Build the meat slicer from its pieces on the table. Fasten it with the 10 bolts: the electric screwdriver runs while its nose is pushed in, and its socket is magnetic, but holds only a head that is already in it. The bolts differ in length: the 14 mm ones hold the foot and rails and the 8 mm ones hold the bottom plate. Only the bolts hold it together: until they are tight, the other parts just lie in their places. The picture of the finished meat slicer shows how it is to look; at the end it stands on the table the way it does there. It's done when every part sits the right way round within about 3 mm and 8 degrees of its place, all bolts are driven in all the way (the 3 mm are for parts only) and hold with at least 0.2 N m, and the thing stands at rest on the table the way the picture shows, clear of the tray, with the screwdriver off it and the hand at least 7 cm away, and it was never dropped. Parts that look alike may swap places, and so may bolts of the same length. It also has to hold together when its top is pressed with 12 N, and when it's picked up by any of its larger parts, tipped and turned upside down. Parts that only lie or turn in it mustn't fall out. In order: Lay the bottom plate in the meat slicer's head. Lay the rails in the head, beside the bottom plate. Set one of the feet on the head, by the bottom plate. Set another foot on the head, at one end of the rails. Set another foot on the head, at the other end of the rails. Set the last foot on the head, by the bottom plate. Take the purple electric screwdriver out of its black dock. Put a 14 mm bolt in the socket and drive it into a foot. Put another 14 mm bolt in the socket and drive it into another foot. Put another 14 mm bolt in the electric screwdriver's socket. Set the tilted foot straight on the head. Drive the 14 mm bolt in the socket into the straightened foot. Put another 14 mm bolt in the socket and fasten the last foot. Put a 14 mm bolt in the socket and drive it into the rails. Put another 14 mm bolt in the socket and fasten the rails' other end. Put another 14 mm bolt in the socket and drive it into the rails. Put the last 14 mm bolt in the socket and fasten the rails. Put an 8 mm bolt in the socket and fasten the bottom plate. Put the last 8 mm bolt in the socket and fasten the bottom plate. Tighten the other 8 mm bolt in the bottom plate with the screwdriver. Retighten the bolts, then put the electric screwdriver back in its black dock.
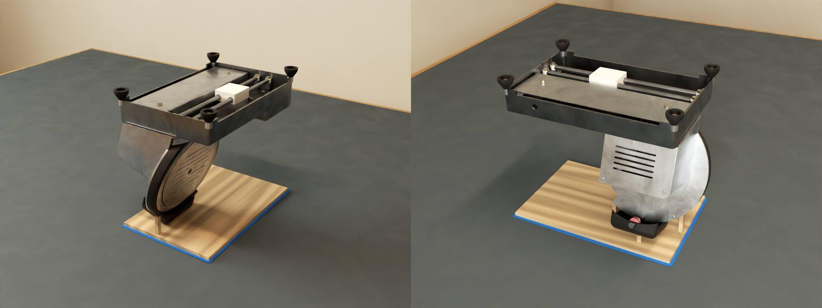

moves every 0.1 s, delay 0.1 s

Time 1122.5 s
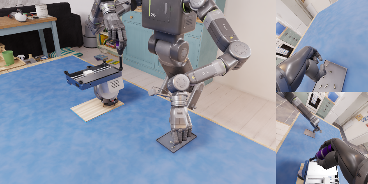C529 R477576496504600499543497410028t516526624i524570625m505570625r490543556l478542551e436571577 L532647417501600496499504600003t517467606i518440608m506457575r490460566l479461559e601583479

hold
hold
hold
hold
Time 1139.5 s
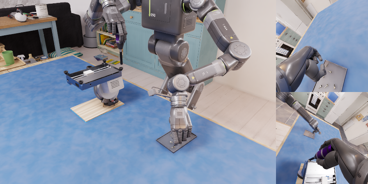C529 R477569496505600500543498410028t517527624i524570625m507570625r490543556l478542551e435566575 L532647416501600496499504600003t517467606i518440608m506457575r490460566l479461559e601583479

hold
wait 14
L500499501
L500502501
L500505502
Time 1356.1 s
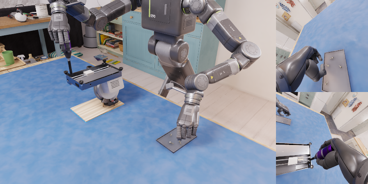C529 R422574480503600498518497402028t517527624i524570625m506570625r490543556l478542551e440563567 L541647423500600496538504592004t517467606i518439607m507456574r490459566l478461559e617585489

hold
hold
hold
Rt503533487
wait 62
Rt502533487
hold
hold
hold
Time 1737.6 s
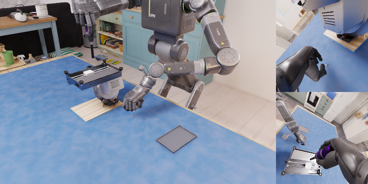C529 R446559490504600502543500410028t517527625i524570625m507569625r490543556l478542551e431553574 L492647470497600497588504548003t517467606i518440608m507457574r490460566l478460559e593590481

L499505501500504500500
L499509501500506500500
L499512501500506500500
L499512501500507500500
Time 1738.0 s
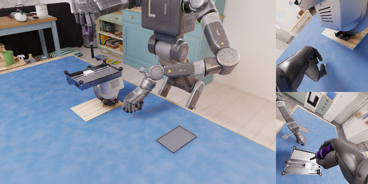C529 R446559490504600502543500410028t517527625i524570625m507569625r490543556l478542551e431553574 L492650470497600497591504542003t517467606i518440608m507457574r490460566l478460559e593590481

L500511501500506500500
L500509501500504500500
L500509502
L500506501
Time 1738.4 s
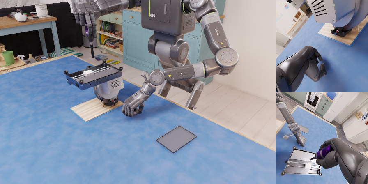C529 R446559490504600502543500410028t517527625i524570625m507569625r490543556l478542551e431553574 L491655470497600498593503536003t517467606i518440608m507457574r490460566l478460559e592590481

L500504501
L500502501
L500502501
hold
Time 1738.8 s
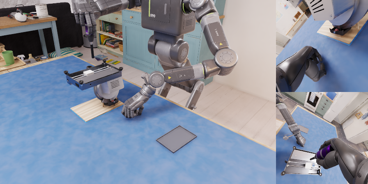C529 R446559491504600502543500410028t517527625i524570625m507569625r490543556l478542551e431553574 L491657470497600498593504536003t517467606i518440608m507457574r490460566l478460559e592591482

hold
Lt501499500i500501500
Li500502499
Lt501496498i501504498m500500498r500500497l501500498
Lt501495498i501505498m500500497
Lm500500497r500500497l501500497
L500500501t500497499m500500497r500500497
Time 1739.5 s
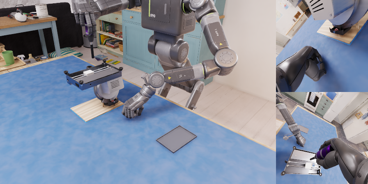C529 R446559490504600502543500410028t517527625i524570625m507569625r490543556l478542551e431553574 L491657470497600498593503536000t518463604i519443606m507457572r490460564l479460558e592591482

Lt500498500i500502500m500500497r500500497l501500498
Lt500498500i500502500m500500497r500500497l500500498
Lt500498500i500502500m500500497r500500497l500500498
Lt500497500i500503500m500500497l500500498
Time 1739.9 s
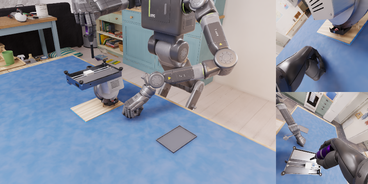C529 R446559490504600502543500410028t517527625i524570625m507569625r490543556l478542551e431553574 L491657470497600498593504536000t518460604i519446605m507457568r490460561l479460555e592591482

Lt500497499m500500497r500499497l500499498
Lm500500497l500499498
Lt500497499i501504499m500499498l500499498
Lr500499499
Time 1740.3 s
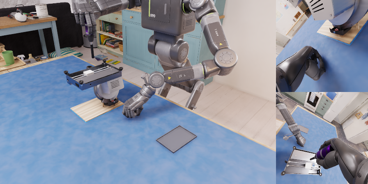C529 R446559491504600502543500410028t517527625i524570625m507569625r490543556l478542551e431553574 L491657470497600498593504536000t518460605i519446606m507457565r490460557l479459552e592591482

Lt500496499m500499499l500499499
Rm499484493 Lr499498499
Li500504498
Lt500496498
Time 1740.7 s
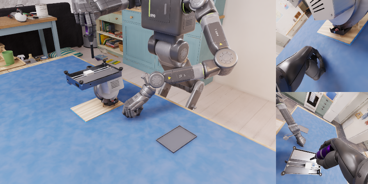C529 R446559490504600502543500410028t517527625i524570625m506569625r490543556l478542551e431553574 L491657469497600498593504536000t518460605i520446607m507455563r490458556l478458551e592591482

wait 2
R500498501
hold
L501500501
L501499501t500497499i501503499
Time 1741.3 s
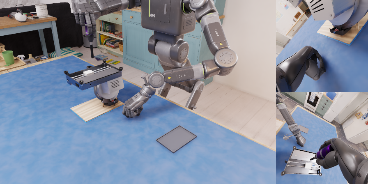C529 R446559490504600502543500410028t517527625i524570625m506569625r490543556l478542551e431553574 L491657470497600498593504536000t518460605i519446607m507455563r490458556l478458551e592591482

L501497501t500498499
L501494501m500500501r500500501l501500501
L500489501i500502499
Ri498484495 L500483501m500500502r500500501l501501501
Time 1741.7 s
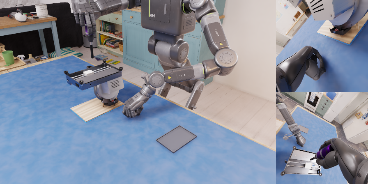C529 R446559490504600502543500410028t517527625i524570625m506569625r490543556l478542551e431553574 L491656470497600498593503536000t518460605i520447607m507455563r490458556l478458551e592591481

L500482502r500500501l500501501
L500483502t500499499m500500502r500500501l500501501
L500488502r500500501
L500493501
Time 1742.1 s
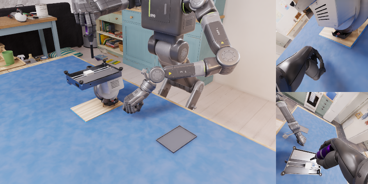C529 R446559490504600502543500410027t517527625i524570625m506569625r490543556l478542551e431553574 L491650470497600498593503536000t518460605i519447607m507455565r490458558l478459553e593589480

Lr500500501l501500501
Lt500498500
hold
Lm500501501
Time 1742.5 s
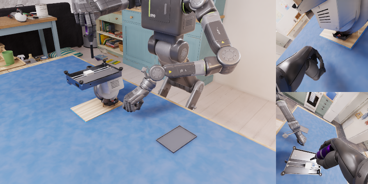C529 R446559490504600502543500410027t517527625i524570625m506569625r490543556l478542551e431553574 L491649470497600498593503536000t518460605i519447607m507455566r490458559l479459553e593588480

hold
hold
hold
Rt502533487
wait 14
R501497502 L501498501499501500500
R505497502499500499500 L502495501496502501500
R511498503497501497500 L505490501491504501500
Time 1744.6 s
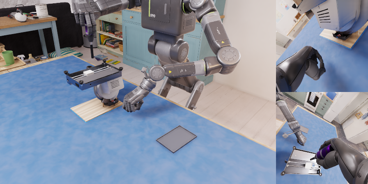C529 R446559490504600502543500410027t517527625i524570625m506569625r490543556l478542551e431553574 L491649470497600497593503536000t518460606i519446607m507456567r490458559l479459554e593588480

R520498504495502495500 L509484502485506502500
R526498505494503493500 L512479502478509503500t501499499
R533499505493503491500 L516477502472512505500
R536500506493503490500 L518477502469514506500e529491506
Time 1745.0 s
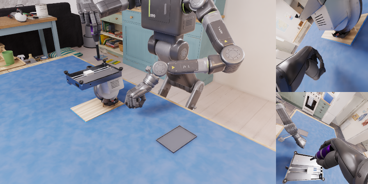C529 R453559491510599496541493409027t517527625i524569625m506569625r490543556l478542551e431557576 L494644469494597479596512526000t518460606i519447607m507456567r490458559l479459554e598586480

R535500506494502491500 L518482504469514506500
R533501506496502493500e503515504 L516488507470514506500
R533505504500501497500e500502502 L513493513471514506500i500502499
R534509502503499500500 L512496518472513505500
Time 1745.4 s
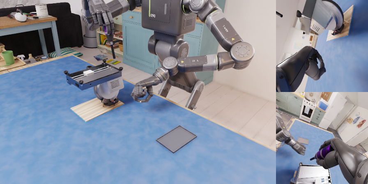C529 R468559492521597488536481409027t517527625i524569625m506569625r490543556l478542551e432566578 L501636469479580443597526500000t519460606i519447607m507456567r490458559l479459554e610584484

R539513499505498504500e507494486 L510495524472512503500
R544517495506497506500 L508493527472510500500
R550519492506497508500 L505487530472509497500
R550521491505497509500 L505483529472507495500
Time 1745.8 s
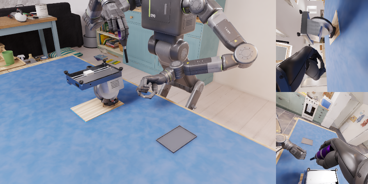C529 R483565492517598494538488408027t517527625i524569625m506569625r490543556l478542551e435565573 L504633476464553423593524473000t519460606i519447607m507456567r490458559l479459554e617588492

R546521492504498509500 L504482526475506494500
R538522493503498507500 L503483522479505495500
R527522495502499504500e513497488 L501486516485504496500
R516523497501499502500e504496496 L501491511490502497500
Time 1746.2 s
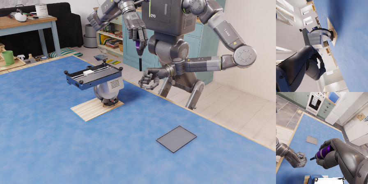C529 R501575488506600501542499409027t517527625i524569625m506569625r490543556l478542551e444563563 L506625485460527412591506460000t519460606i519447607m507456567r490458559l479459554e618590495

R506521499
R501518501
R500513502500500500500
R500509502 Lt499498500
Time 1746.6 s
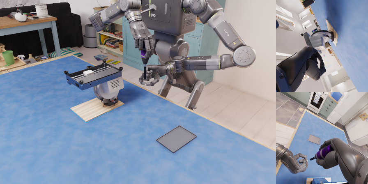C529 R505584487504600503543501410027t517527625i524569625m506569625r490543556l478542551e445564563 L506623488459520411591500458000t519460606i519447607m507456567r490458559l479459554e618590495

Ri497484495
hold
Lt500498499i501503498
hold
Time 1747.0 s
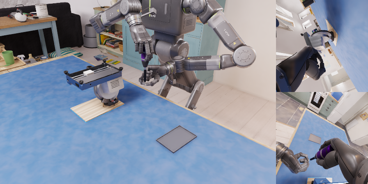C529 R505587487504600503543501410027t517527625i524570625m506569625r490543556l478542551e445566564 L506623488459520411591500458000t518460606i519447607m507456567r490458559l479459554e618590495

hold
hold
hold
hold
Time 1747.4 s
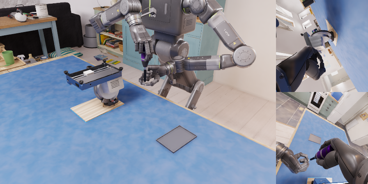C529 R505587487504600503543501410027t517527625i524570625m506569625r490543556l478542551e445566564 L506623488459520411591500458000t518459606i519447607m507456567r490458559l479459554e618590495

hold
hold
Rt502533487
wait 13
Lt501498499
hold
Rt501533487
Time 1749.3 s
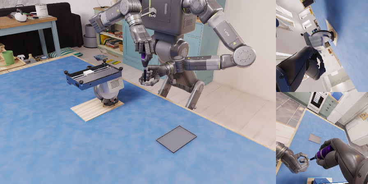C529 R505587487504600503543501410027t517527625i524570625m506569625r490543556l478542551e445566564 L506623488459520411591500458000t518459606i519447607m507456567r490458559l479459554e618590495

hold
Rt502533487m500484494
hold
hold
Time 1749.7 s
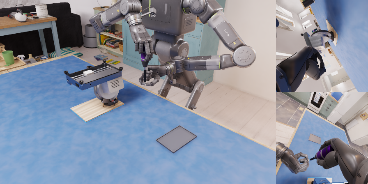C529 R505587487504600503543501410027t516527625i524569625m506569625r490543556l478542551e445566564 L506623488459520411591500458000t519460606i520447607m507456567r490458559l479459554e618590495

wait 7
Rt503533487
hold
hold
hold
hold
hold
Rt504533487
hold
R500499502500506500500
R500499503500513499500t503533487
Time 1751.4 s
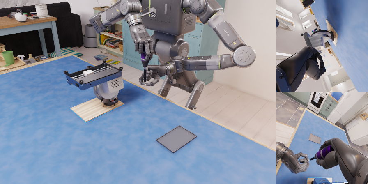C529 R505587487504600503543501409027t517527625i524570625m506569625r490543556l478542551e445566564 L506623488459520411591500458000t519460606i520447607m507456567r490458559l479459554e618590495

R501501505501517499500
R502503505501518500500
R502504504500519500500
R501503503499519500500 L499498501
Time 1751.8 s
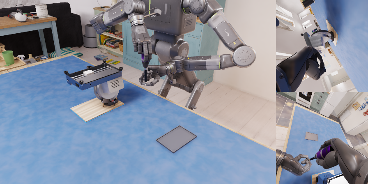C529 R506588489505600503521502402027t517527625i524570625m506569625r490543556l478542551e446567564 L506623488459520411591500458000t519460606i520447607m507456567r490458559l479459554e618590495

R500502502500518500500
R500502502500517500500t502533487
R500501501500512500500 L500499501
R499501501500506500500
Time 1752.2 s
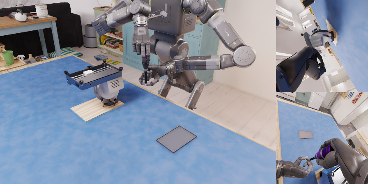C529 R506590489506600501496501400027t517527625i524570625m506569625r490543556l478542551e448569563 L506623488459520411591500458000t519460606i520447607m507456567r490458559l479459554e618590495

R499499500
R500499500 Lt499498499
hold
R501498502
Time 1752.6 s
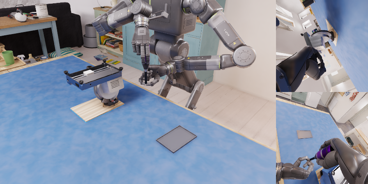C529 R506590489506600501493502400027t517527625i524570625m506569625r490543556l478542551e449569562 L506623488459520411591500458000t519460606i520447607m507456567r490458559l479459554e618590495

R501498503500498500500
R500499503500495500500
R498499503500500500500
R497499502500507500500
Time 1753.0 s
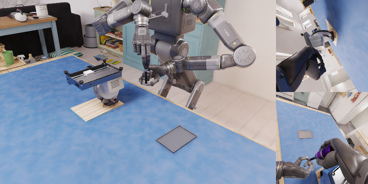C529 R506590489505600502497502400027t517527625i524570625m506569625r490543556l478542551e449569562 L506623488459520411591500458000t519460606i520447607m507456567r490458559l479459554e618590495

R498498501500503500500
R499498500500493500500
R498498499500486500500
R499499499500484500500
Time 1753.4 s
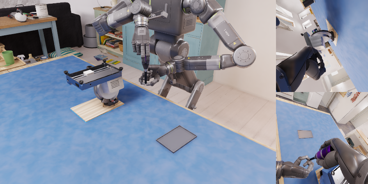C529 R506590489505600502498502400027t517527625i524570625m506569625r490543556l478542551e449569562 L506623488459520411591500458000t519460606i520447607m507456567r490458559l479459554e618590495

R500498499499485500500
R501498500499488500500
R501498501500498500500
R501498502500510500500
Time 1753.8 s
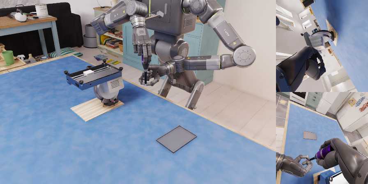C529 R506590489505600502516501401027t517527625i524570625m506569625r490543556l478542551e447569564 L506623488459520411591500458000t519460606i520447607m507456567r490458559l479459554e618590495

R501498503500517500500
R500499503500520500500
R499499503500520500500
R499499502500520500500
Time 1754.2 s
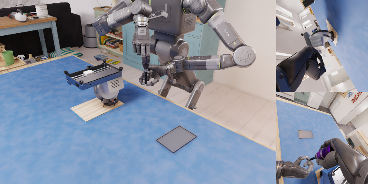C529 R506590489505600502493502400027t517527625i524570625m506569625r490543556l478542551e449569562 L506623488459520411591500458000t519460606i520447607m507456567r490458559l479459554e618590495

R499498500500519500500
R500498499500516500500
R500499500500504500500
R500499501500491500500m500484493
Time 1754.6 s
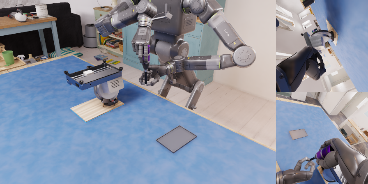C529 R506590489506600500470502405027t517527625i524570625m506569625r490543556l478542551e453570560 L506623488459520411591500458000t518460606i520447607m507456567r490458559l479459554e618590495

R499499502500483500500
R499498502499480500500
R499498502499479500500 Li500502499
R498498501500479500500
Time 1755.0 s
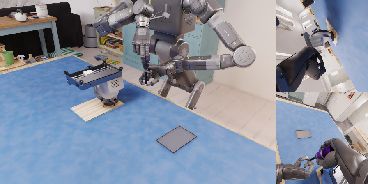C529 R506590489505600501492502400027t517527625i524570625m506569625r490543556l478542551e450570562 L506623488459520411591500458000t518460606i520447607m507456567r490458559l479459554e618590495

R498499500500482500500
R499499500500486500500
R500499501500498500500
R500498501500511500500
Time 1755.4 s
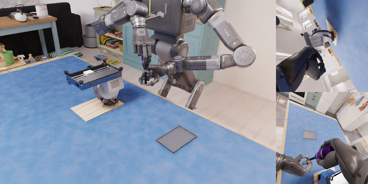C529 R506590489505600503515502401027t517527625i524570625m506569625r490543556l478542551e447570564 L506623488459520411591500458000t518460606i519447607m507456567r490458559l479459554e618590495

R500498501499513500500
R500499501499507500500
hold
hold
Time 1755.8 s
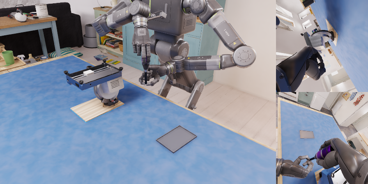C529 R506590489505600502502501400027t517527625i524570625m506569625r490543556l478542551e448570563 L506623488459520411591500458000t518460606i519447607m507456567r490458559l479459554e618590495

hold
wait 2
Re535545501
hold
hold
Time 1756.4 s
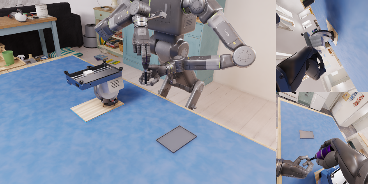C529 R506590489505600502503501400027t517527625i524570625m506569625r490543556l478542551e452575563 L506623488459520411591500458000t518460606i519447607m507456567r490458559l479459554e618590495

hold
Rt502533487 L499500501
L499501501t500497498
L499502501
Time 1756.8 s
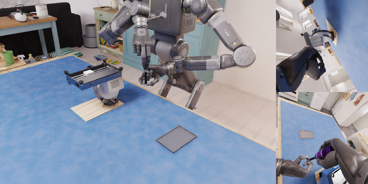C529 R506591489505600502502502400027t517527625i524570625m506569625r490543556l478542551e457581563 L506623488459520411591500458000t518460606i519447607m507456567r490458559l479459554e618590495

L499503501
L499505502
L500506502
L500506502
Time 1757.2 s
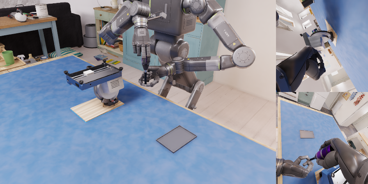C529 R506591489505600502502502400027t517527625i524570625m506569625r490543556l478542551e457581564 L506625488459520411591500458000t518459606i519447607m507456567r490458559l479459554e618591496

L500505503
L501505504t500499500
L502504505
L499497499
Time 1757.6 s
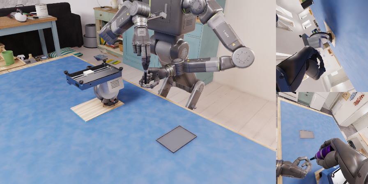C529 R506591489505600502502501400027t517527625i524570625m506569625r490543556l478542551e457581564 L507627489459520411591500458000t518459605i519447607m507456567r490458559l479459554e618592497

Li500501500
hold
Lt500499499i500501500
Lt500498499
hold
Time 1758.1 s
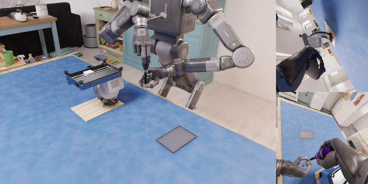C529 R506591489505600502502501400027t517527625i524570625m506569625r490543556l478542551e457581564 L506626488459520411591500458000t518459606i519448607m507456567r490458559l479459554e618591497

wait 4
L500500502
L501501503
L501503504
L501502504
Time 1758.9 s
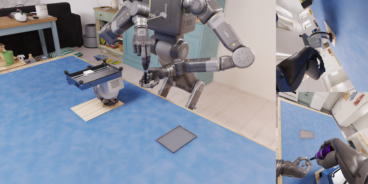C529 R506591489505600502502501400027t517527625i524570625m506569625r490543556l478542551e457581564 L506627488459520411591500458000t518458606i519448607m507456567r490458559l479459554e618592497

L501501503
hold
L500500501
hold
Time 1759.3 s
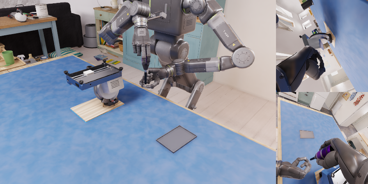C529 R506591489505600502502501400027t517527625i524570625m506569625r490543556l478542551e457581564 L507627489459520411591500458000t518458606i519448607m507456567r490458559l479459554e618592497

hold
hold
hold
hold
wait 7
